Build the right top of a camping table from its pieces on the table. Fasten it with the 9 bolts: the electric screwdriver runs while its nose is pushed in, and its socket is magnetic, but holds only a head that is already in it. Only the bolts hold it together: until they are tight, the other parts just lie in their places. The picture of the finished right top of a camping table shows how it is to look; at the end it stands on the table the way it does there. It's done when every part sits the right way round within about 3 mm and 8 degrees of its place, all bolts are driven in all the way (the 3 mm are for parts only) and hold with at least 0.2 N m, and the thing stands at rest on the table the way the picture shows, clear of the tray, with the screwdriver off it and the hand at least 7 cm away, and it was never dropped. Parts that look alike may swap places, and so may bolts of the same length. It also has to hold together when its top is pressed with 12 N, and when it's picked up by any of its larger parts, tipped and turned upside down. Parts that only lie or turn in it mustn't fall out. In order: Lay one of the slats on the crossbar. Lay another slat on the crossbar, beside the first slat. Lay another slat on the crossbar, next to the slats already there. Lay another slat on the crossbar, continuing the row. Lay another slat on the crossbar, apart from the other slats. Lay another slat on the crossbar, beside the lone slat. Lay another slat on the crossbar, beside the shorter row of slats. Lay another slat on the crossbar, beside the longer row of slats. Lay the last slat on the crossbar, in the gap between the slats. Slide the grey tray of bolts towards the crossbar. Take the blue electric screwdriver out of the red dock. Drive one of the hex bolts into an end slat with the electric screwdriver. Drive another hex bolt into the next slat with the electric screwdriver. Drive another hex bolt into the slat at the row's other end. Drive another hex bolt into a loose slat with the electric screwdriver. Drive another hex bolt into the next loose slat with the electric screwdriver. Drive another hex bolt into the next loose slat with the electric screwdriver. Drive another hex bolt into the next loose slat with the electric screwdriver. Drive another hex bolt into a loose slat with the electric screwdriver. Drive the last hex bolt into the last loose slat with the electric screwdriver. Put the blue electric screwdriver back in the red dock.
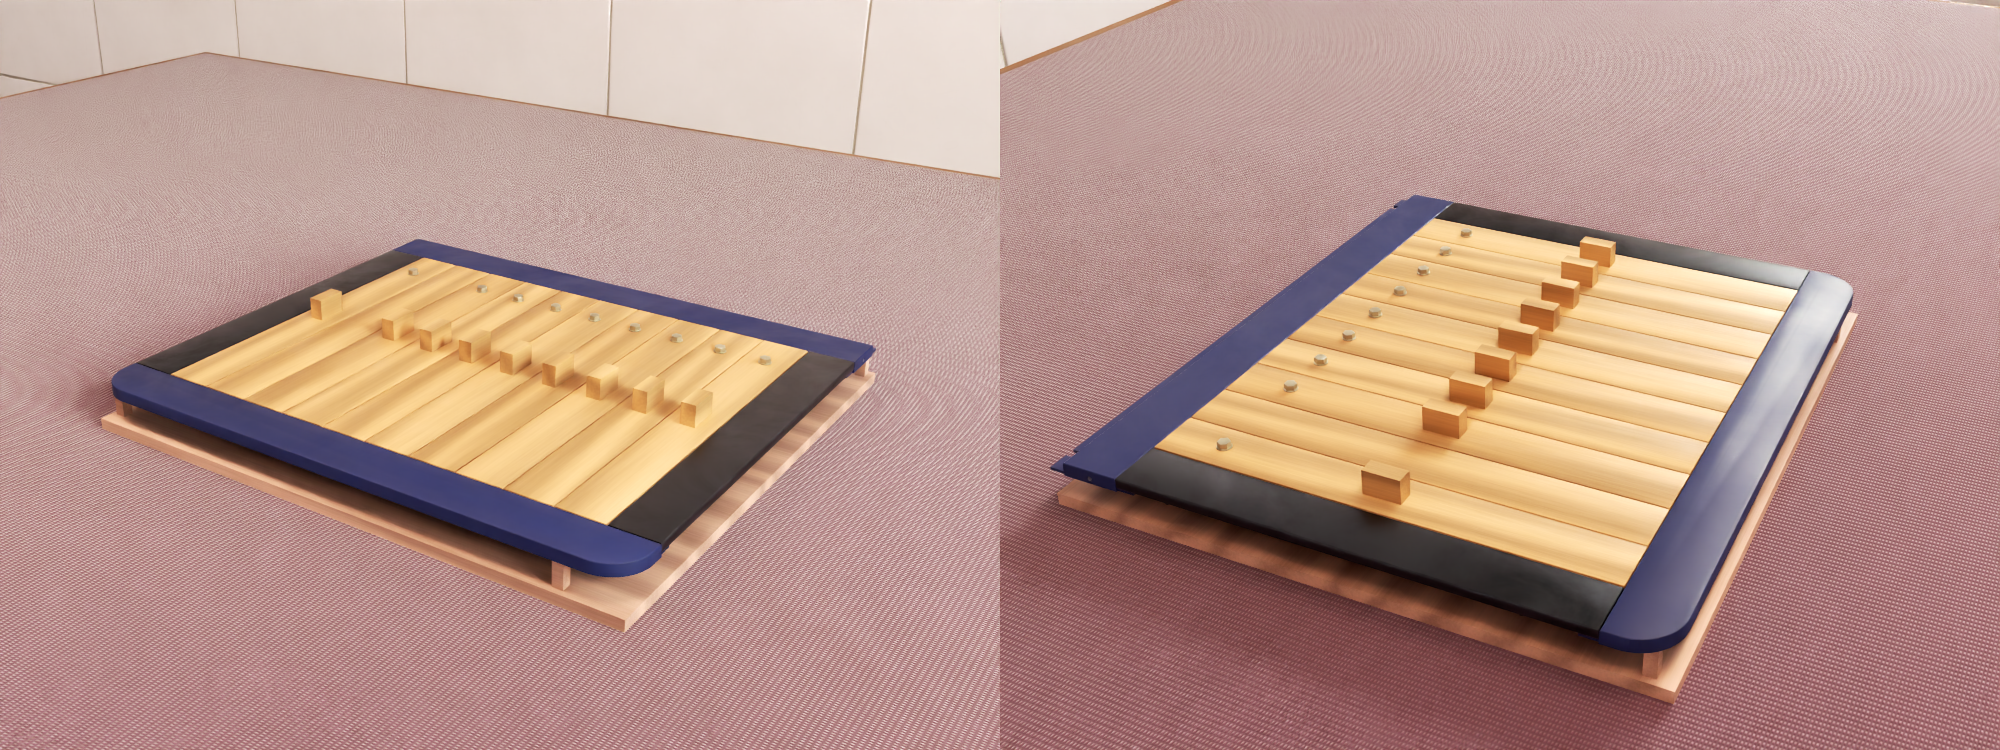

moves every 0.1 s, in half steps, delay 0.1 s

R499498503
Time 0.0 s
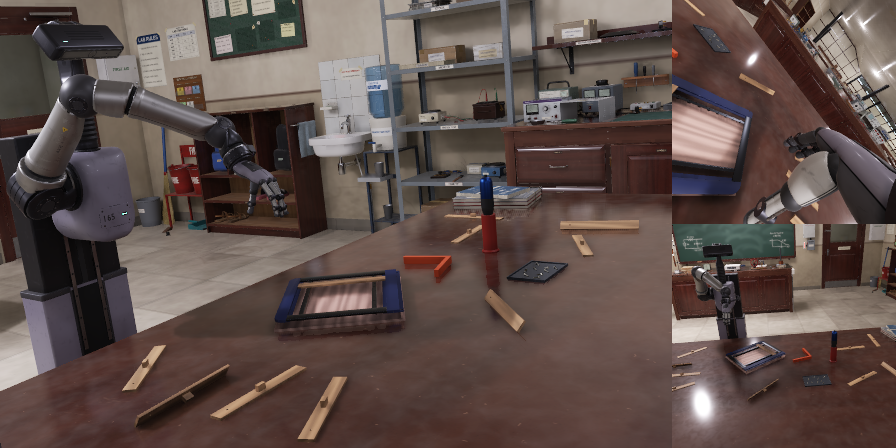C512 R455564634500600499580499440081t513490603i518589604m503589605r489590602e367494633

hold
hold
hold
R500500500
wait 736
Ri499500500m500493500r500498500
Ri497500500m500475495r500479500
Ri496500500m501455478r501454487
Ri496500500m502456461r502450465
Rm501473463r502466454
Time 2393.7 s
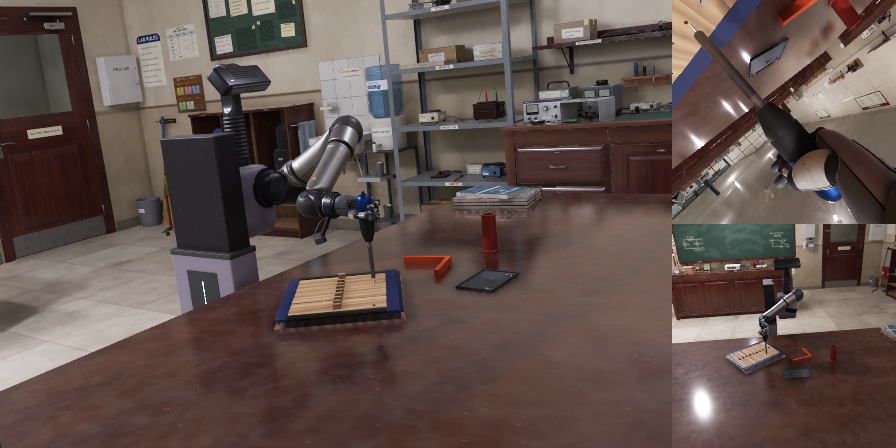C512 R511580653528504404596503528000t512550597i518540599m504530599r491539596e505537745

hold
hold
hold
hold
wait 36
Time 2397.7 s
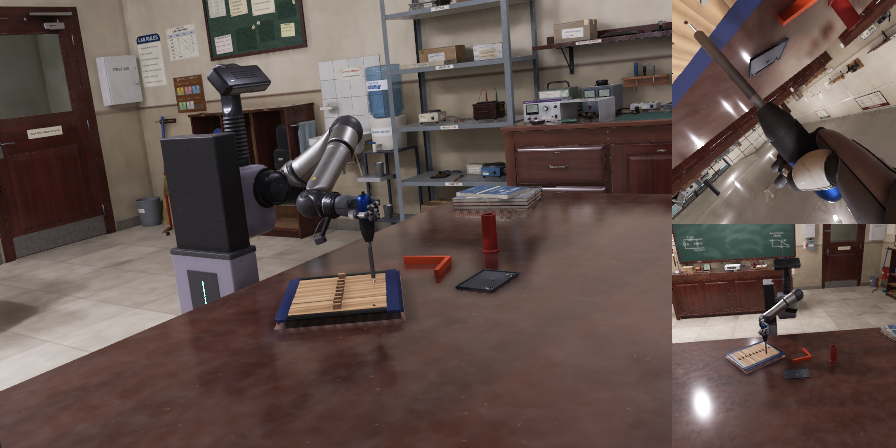C512 R511580653528504404596503528000t512550597i518540599m504530599r491539596e505537745

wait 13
R498498501
R497498499
hold
R497498502
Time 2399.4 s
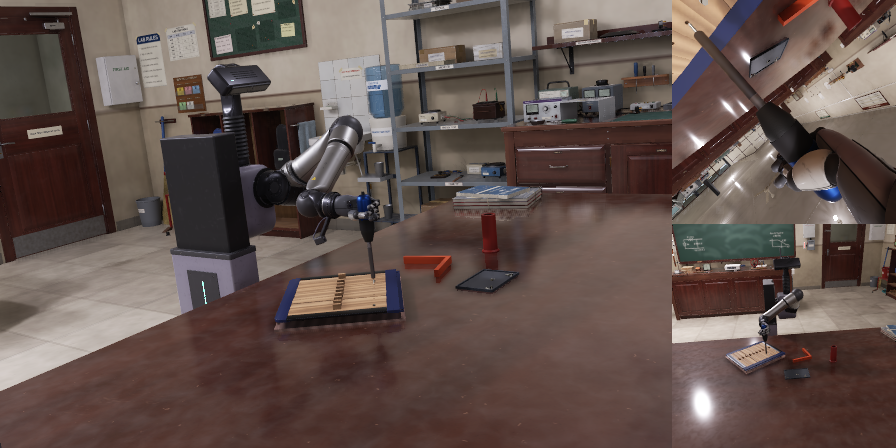C512 R511580653528504404596503528000t512550597i518540599m504530599r491539596e505537745

R499500503
hold
R499500503
R499500503
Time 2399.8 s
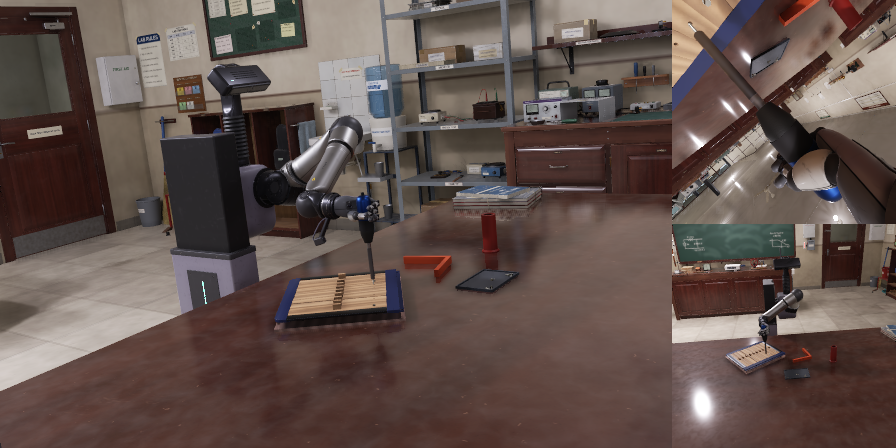C512 R511581653528504404596503528000t512550597i518540599m504530599r491539596e505537745

hold
R499500503
hold
hold
R499500503
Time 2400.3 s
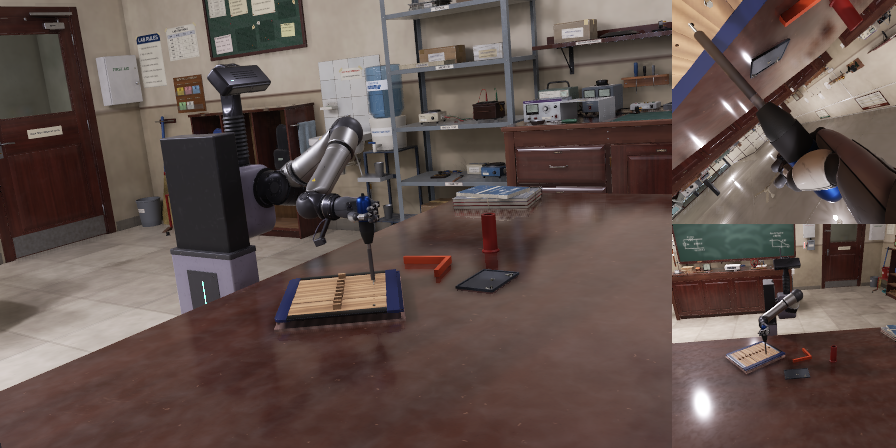C512 R511581653528504404596503528000t512550597i518540599m504530599r491539596e505538744

R499496503
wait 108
R500494504
R502492503
R503492505
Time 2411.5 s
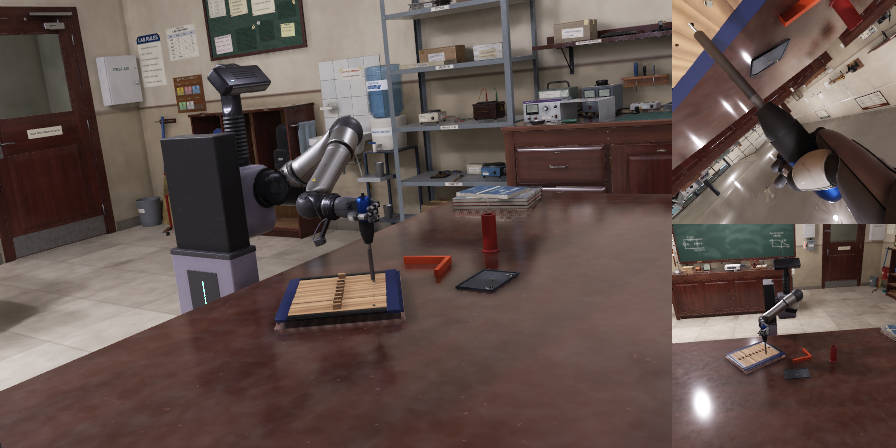C512 R511581653528504404596503528000t512550597i518540599m504530599r491539596e505538744

hold
hold
R499498503
hold
R499500503
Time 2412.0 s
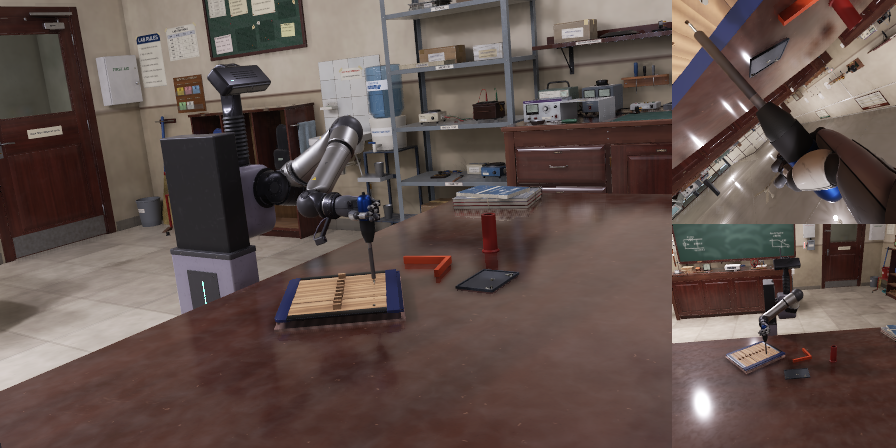C512 R511581653528504404596503528000t512550597i518540599m504530599r491539596e505537745

R499500503
R499500503
R499500503
R498500504
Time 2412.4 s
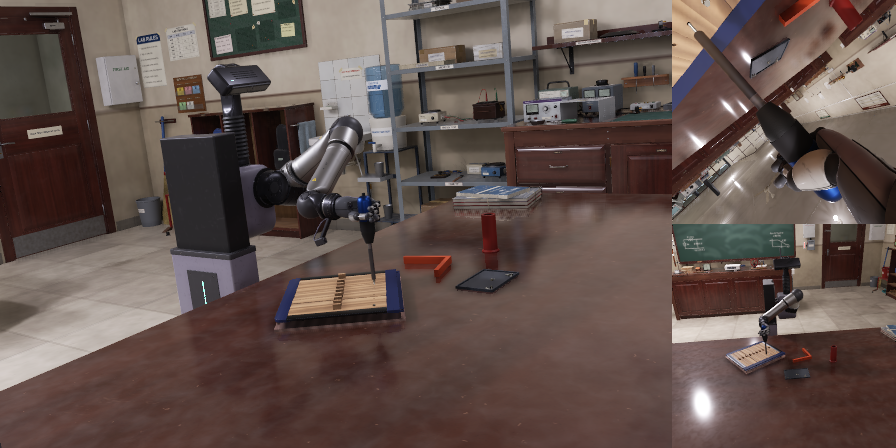C512 R511581653528504404596503528000t512550597i518540599m504530599r491539596e505537745

hold
R498500504
R499500503
R499500503
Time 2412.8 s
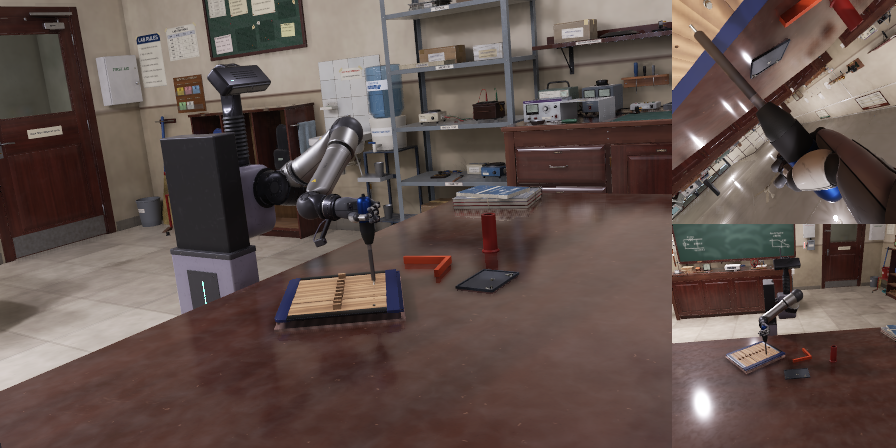C512 R511582653528504404596503528000t512550597i518540599m504530599r491539596e505538744

R500500504
R499500503
R499500503
R498500501
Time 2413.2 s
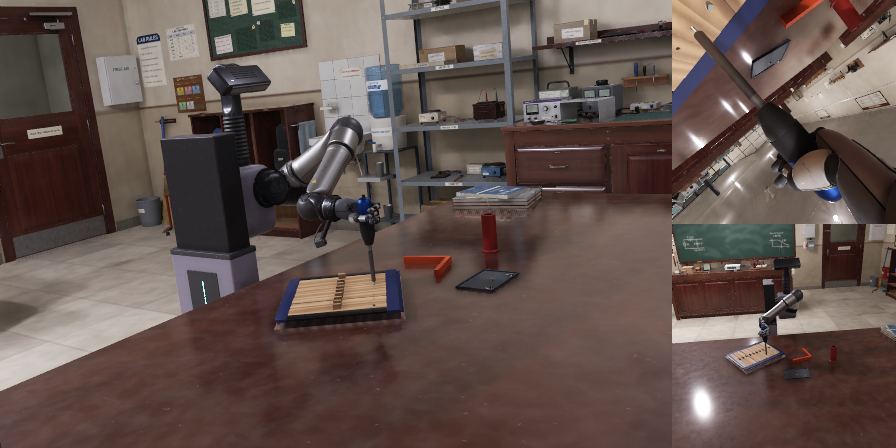C512 R511582653528504404596503528000t512550597i518540599m504530599r491539596e505538744

hold
R499500503
hold
hold
